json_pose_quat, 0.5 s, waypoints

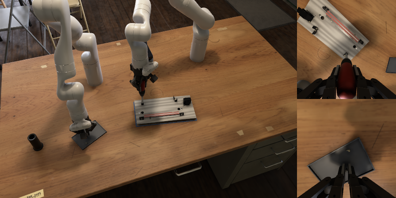R 422 -442 32, 0 0 -100, -5 -100 0, 6. L 333 -123 174, 2 2 -100, 50 -87 -1, 32. Camera 1155 -357 1109, -60 20 -77, 31 95 0
{"right": {"position": [0.422, -0.442, 0.032], "rotation": [0.001, -1.000, 0.027, -0.001], "gripper": 0.006}, "left": {"position": [0.333, -0.123, 0.174], "rotation": [0.007, -0.966, -0.259, -0.013], "gripper": 0.032}}

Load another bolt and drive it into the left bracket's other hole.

{"right": {"position": [0.422, -0.441, 0.030], "rotation": [0.000, -1.000, 0.027, -0.002], "gripper": 0.021}, "left": {"position": [0.332, -0.122, 0.174], "rotation": [0.004, -0.966, -0.259, -0.017], "gripper": 0.000}}
